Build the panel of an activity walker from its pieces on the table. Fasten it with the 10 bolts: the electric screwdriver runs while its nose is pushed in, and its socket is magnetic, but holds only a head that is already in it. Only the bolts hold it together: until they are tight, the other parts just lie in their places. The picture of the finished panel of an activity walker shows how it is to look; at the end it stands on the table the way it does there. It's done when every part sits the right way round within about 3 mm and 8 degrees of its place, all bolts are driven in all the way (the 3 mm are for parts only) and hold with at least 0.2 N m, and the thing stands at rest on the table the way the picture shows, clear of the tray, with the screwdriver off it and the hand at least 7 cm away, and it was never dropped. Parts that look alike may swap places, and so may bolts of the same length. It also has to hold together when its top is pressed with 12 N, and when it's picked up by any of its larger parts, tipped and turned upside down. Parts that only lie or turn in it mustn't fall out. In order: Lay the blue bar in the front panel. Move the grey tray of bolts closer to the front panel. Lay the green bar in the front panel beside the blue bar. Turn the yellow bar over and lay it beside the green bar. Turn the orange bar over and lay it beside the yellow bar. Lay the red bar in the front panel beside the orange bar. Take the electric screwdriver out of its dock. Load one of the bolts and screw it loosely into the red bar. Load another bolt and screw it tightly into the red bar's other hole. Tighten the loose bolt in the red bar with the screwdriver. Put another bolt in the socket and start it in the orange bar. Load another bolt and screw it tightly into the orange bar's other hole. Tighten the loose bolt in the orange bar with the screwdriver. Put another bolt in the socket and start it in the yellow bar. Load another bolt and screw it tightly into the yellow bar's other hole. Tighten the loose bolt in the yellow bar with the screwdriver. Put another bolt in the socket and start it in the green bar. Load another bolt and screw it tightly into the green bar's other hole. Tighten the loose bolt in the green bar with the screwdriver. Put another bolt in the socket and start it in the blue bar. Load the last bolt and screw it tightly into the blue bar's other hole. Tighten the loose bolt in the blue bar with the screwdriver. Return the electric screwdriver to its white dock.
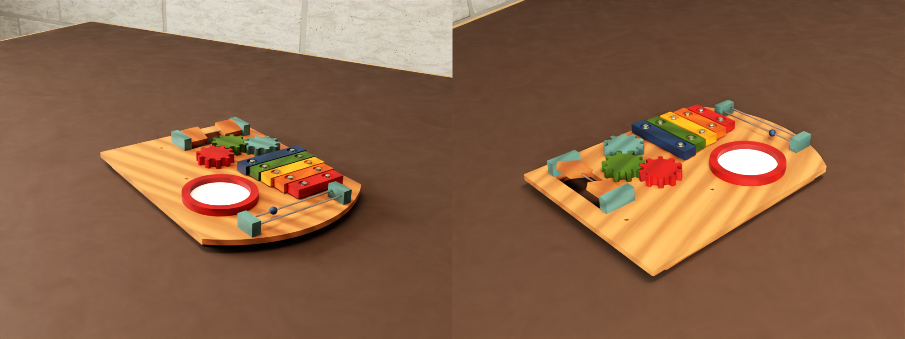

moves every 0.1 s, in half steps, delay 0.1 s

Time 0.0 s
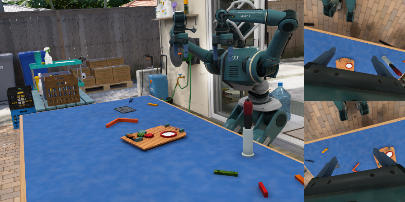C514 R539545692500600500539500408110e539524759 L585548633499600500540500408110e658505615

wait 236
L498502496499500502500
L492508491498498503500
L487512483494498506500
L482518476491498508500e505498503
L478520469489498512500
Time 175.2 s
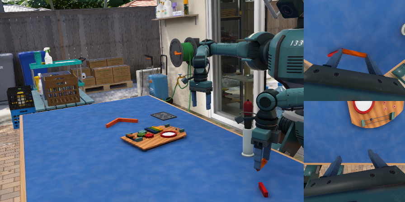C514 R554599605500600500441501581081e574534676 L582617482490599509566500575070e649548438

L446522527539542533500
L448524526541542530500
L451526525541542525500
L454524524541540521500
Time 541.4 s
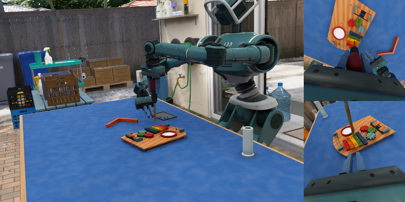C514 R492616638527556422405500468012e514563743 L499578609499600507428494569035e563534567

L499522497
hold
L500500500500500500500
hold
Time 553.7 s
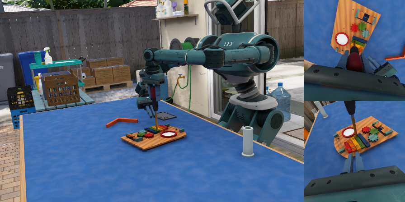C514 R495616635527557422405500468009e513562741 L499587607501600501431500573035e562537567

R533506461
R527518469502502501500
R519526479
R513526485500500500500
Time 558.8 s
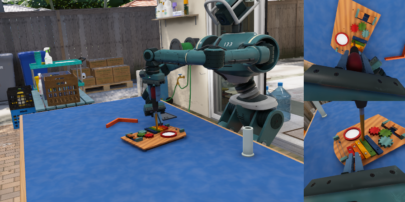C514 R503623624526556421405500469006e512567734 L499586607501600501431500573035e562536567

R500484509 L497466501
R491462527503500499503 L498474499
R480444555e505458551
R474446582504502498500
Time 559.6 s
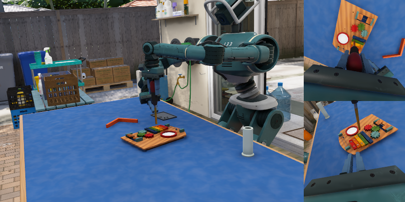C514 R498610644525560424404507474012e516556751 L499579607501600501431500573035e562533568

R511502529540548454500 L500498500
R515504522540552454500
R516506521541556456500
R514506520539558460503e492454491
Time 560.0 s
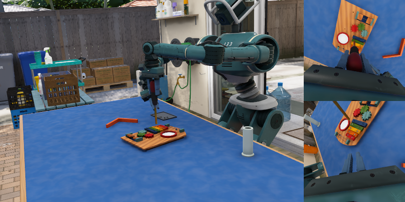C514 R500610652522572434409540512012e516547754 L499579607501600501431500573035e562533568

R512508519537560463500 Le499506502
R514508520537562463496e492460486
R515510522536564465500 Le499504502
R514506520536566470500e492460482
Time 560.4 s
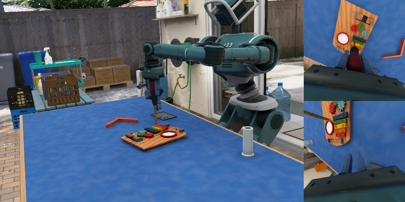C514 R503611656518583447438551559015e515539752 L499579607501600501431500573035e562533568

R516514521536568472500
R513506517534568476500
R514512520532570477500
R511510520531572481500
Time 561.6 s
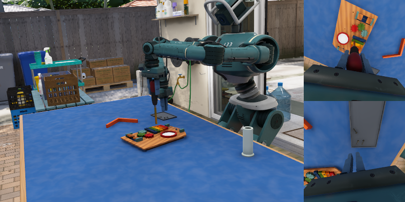C514 R511618669502600493578503562010e510529740 L499579607501600501431500573035e562533568

R524534523e499532506
R519528515502506501500
hold
hold
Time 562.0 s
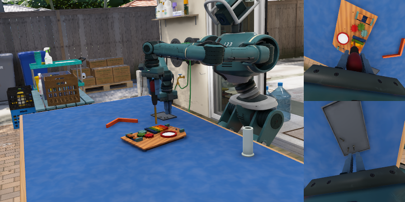C514 R516624674500600500590500543010e509535740 L499579607501600501431500573035e562533568

hold
hold
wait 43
R500500500500500500503
R498502503
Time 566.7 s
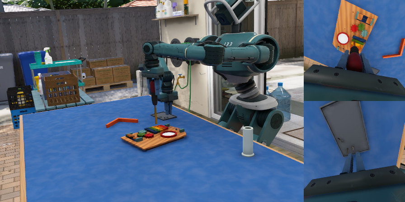C514 R516625674500600500590500543010e509535741 L499579607501600501431500573035e562533568

R496506507500500500495
R495508509e503512511
R495508509500500500494 Le499504502
R495506509
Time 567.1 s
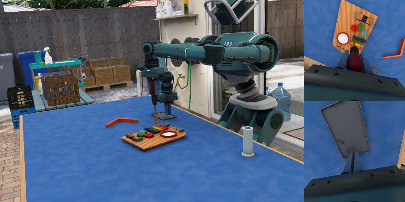C514 R515626675500600500590500543004e510536742 L499579607501600501431500573035e562533568

R495506509500500500495
R493502508
R495508509
R496508507
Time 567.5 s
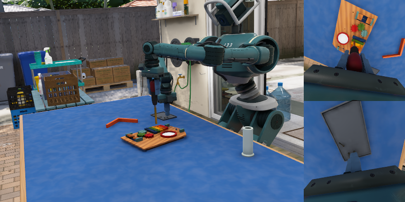C514 R514627677500600500590500543000e511538744 L499579607501600501431500573035e562533568

R498510503
R501510503
R502508501
R500506500
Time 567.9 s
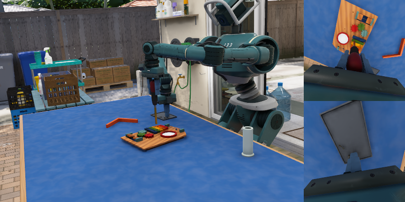C514 R514629678500600500590500543000e511539745 L499579607501600501431500573035e562533568

R500500500
hold
hold
hold
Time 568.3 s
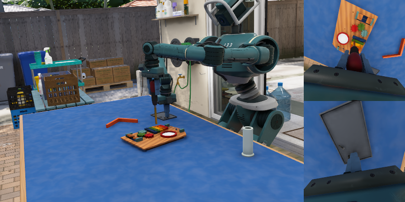C514 R514629678500600500590500543000e511540745 L499579607501600501431500573035e562533568

hold
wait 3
R502500501
R504500500
R508500502
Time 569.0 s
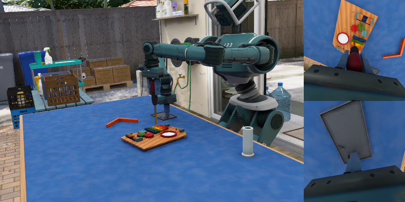C514 R514629678500600500590500543000e511540745 L499579607501600501431500573035e562533568

hold
R505502503e503510506
hold
R503500502e503516506
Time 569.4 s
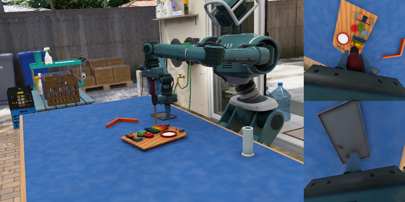C514 R515629678500600499590501543000e511540745 L499579607501600501431500573035e562534568

R503496499
R501492498500500500514
R502484492500500500508
R504476484500500500508
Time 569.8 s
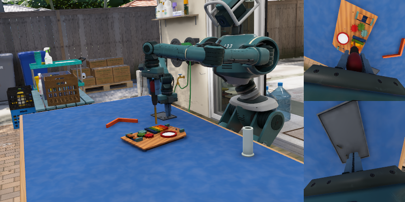C514 R516628678500600500590500543008e512542746 L499579607501600501431500573035e562534568

R506478481
R506488485
R503496490
hold
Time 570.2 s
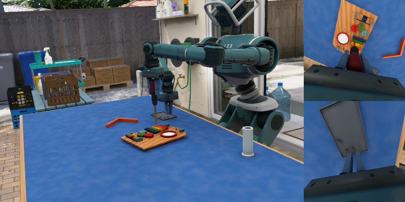C514 R517624675500600500590500543011e511540744 L499579607501600501431500573035e562534568

R501500498
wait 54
R500500500500500500503
R499502502
R499506506500500500494
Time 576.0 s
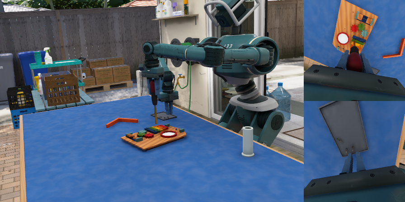C514 R517624674500600500590500543014e510540743 L499579607501600501431500573035e562534568

R497508510
R497506510500500500497
R497506510
R498506508500500500495
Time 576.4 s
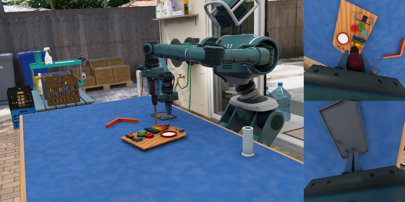C514 R516626676500600500590500543004e511541745 L499579607501600501431500573035e562534568

R498506508
R498508508
R499510506
R500510504
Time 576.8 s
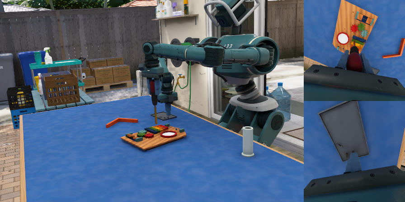C514 R516627677500600500590500543000e512542746 L499579607501600501431500573035e562534568

R501508503
R500508500
R500506500
R501506498
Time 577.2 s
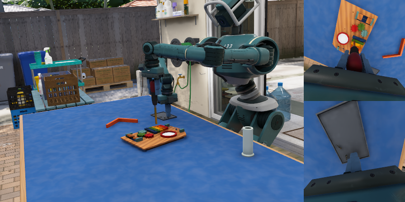C514 R516629678500600500590500543000e512543746 L499579607501600501431500573035e562534568

R500500500
hold
hold
hold
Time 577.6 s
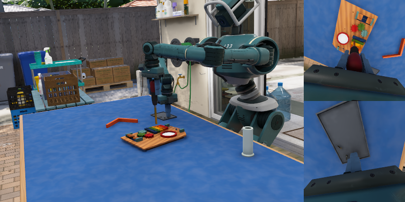C514 R516629678500600500590500543000e512543746 L499579607501600501431500573035e562534568

hold
hold
hold
hold
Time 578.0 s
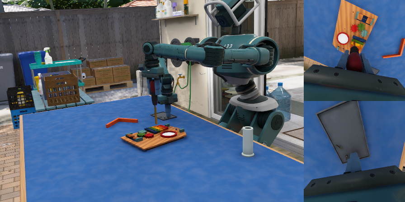C514 R516629678500600500590500543000e512543746 L499579607501600501431500573035e562534568

R497502501
R495502502
R493502501
R493502501
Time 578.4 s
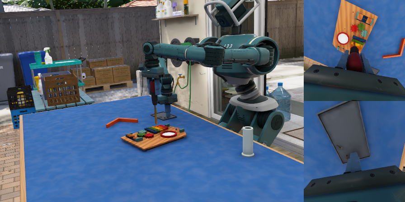C514 R515629678500600500590500543000e512543746 L499579607501600501431500573035e562534568

R493502501
hold
R497500501
R498496499
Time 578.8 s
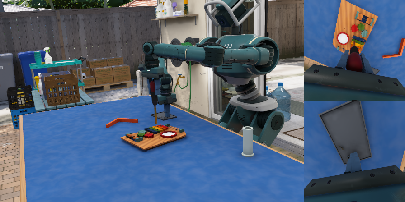C514 R514629678500600500590500543000e512543746 L499579607501600501431500573035e562534568

R500488496500500500514
R506478490500500500508
R511476485500500500508
R510482483
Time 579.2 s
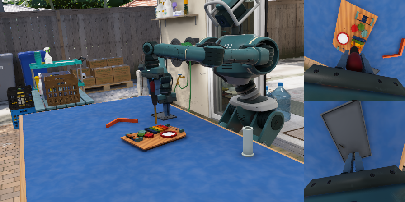C514 R514627677500600500590500543012e512542746 L499579607501600501431500573035e562534568

R509492484
hold
hold
hold
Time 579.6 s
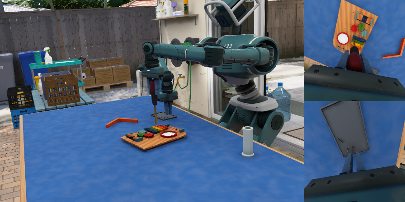C514 R516624674500600500590500543011e511541744 L499579607501600501431500573035e562534568

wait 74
R500500500500500500503
R499502502
R499504506500500500497
R497506510
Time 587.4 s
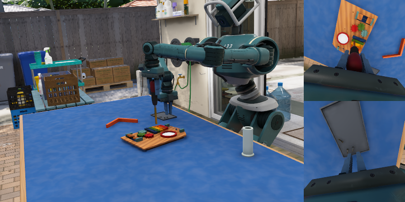C514 R516625674500600500590500543014e511541744 L499579607501600501431500573035e562534568

R497506510500500500492
R498508508
R498508508500500500495
R498508508
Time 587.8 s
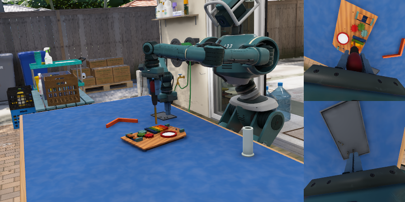C514 R515626676500600500590500543002e511542745 L499579607501600501431500573035e562534568

R496508507
R497510505
R499510502
R500508500
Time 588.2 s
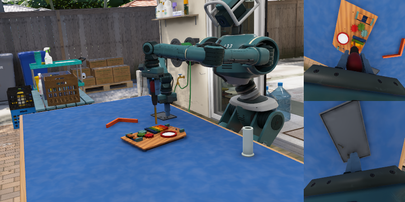C514 R515628678500600500590500543000e512543746 L499579607501600501431500573035e562534568

R500506500
R500506500
R500506500
R500500500
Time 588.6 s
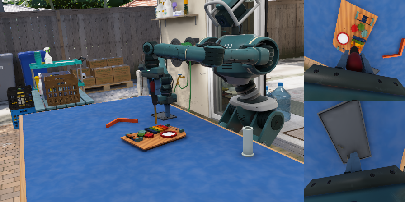C514 R515629678500600500590500543000e512543746 L499579607501600501431500573035e562534568

hold
hold
hold
hold
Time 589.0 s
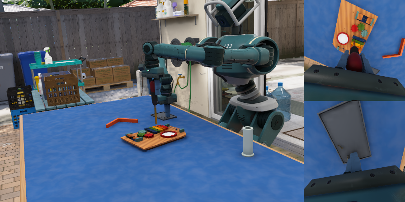C514 R515629678500600500590500543000e512543746 L499579607501600501431500573035e562534568

hold
hold
R498500499
R496500500
R494500499
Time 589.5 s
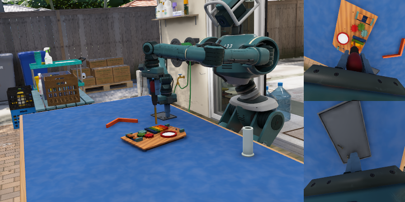C514 R515629677500600500590500543000e512543746 L499579607501600501431500573035e562534568

R493500501
hold
R497500501
R497500501
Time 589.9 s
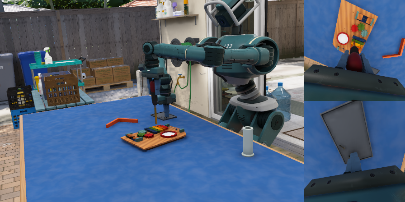C514 R513629677500600500590500543000e512543746 L499579607501600501431500573035e562534568

R497496501
R497492501
R503484495500500500514
R510478487500500500508
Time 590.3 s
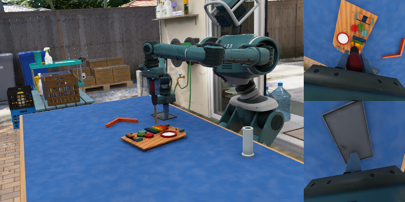C514 R513628678500600500590500543000e512543747 L499579607501600501431500573035e562534568

R513478482500500500507
R511486481
R506494485
hold
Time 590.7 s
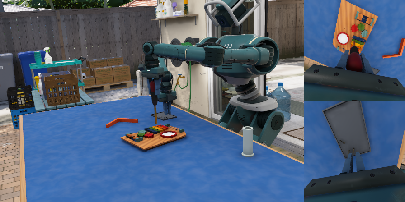C514 R515624674500600500590500543011e511542744 L499579607501600501431500573035e562534568

hold
hold
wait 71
R500500500500500500503
R501502503
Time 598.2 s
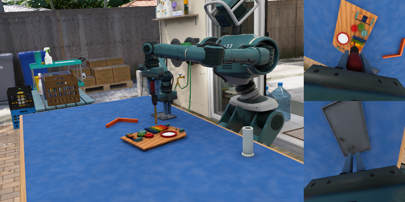C514 R515624674500600500590500543011e510542744 L499579607501600501431500573035e562534568

R499504506500500500495
R498506508
R496508507500500500493
R496508507
